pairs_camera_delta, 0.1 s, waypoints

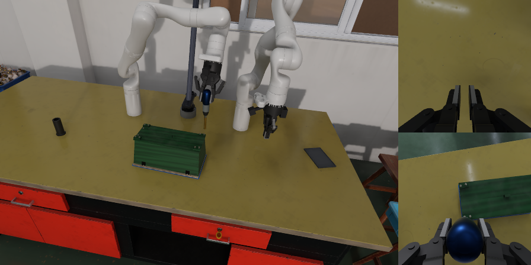R 32 -149 1030, -18 96 20, -94 -23 26, 35. L 282 -1 1024, -5 82 57, 0 -58 82, 11. Camera 809, 5 -82 -58

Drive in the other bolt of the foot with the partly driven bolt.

R: rotation rx=-1.2 ry=+8.8 rz=+6.6 grip=-10 | L: position x=+0 y=+0 z=+0 rotation rx=-0.1 ry=+0.0 rz=+0.0
